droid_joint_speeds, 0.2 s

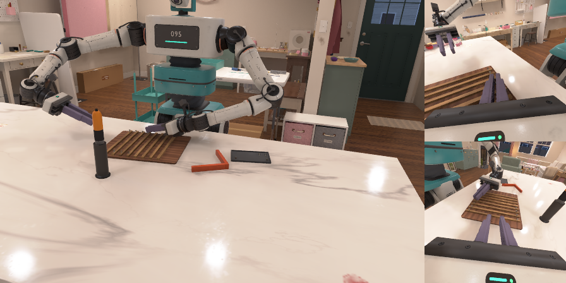R joints 70 54 -96 63 -26 83 -114, 450 -230 97, -22 87 -44, 97 24 0, 25. L joints 37 41 -80 102 -51 35 -94, 298 -60 35, -17 -94 -30, -98 18 0, 6. Torso joints 340. Base. Camera 1454 561 495, -89 -26 -37, -30 95 4

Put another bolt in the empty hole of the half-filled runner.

[0.00, 0.00, 0.00, 0.00, 0.00, 0.00, 0.00, 0.81, -0.02, -0.01, 0.01, -0.02, 0.00, 0.01, -0.02, 1.00, 0.000, 0.000, 0.000, 0.00]
